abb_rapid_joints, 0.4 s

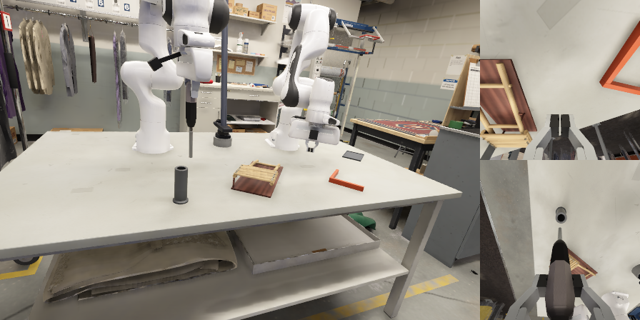R joints -10 -5 17 124 4 60 -92, 572 -287 330, 0 4 -100, -99 -11 0, 27. L joints -2 1 21 160 13 12 -31, 446 236 118, 11 -9 -99, 61 79 -1, 2. Camera 1292 -426 406, -87 36 -33, 35 93 10
T_ROB_R: MoveAbsJ [-9.7,-5.0,16.8,124.5,4.1,60.2,-91.5], vmax, fine, tool0;
T_ROB_R: g_MoveTo 27.4;
T_ROB_L: MoveAbsJ [-1.8,1.2,20.6,159.8,12.6,11.6,-31.1], vmax, fine, tool0;
T_ROB_L: g_MoveTo 2.0;

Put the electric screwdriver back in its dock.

T_ROB_R: MoveAbsJ [-10.8,-4.7,15.6,126.4,3.6,58.2,-90.2], vmax, fine, tool0;
T_ROB_R: g_MoveTo 0.0;
T_ROB_L: MoveAbsJ [-8.0,3.1,13.4,150.2,5.0,22.8,-36.5], vmax, fine, tool0;
T_ROB_L: g_MoveTo 6.0;
